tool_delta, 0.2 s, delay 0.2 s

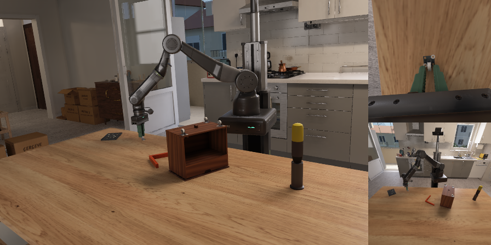R -286 473 1768, 0 100 0, -46 0 -89, 14. Base. Camera 503, -2 23 97, 100 7 0

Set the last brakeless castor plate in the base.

R500499500500500500493
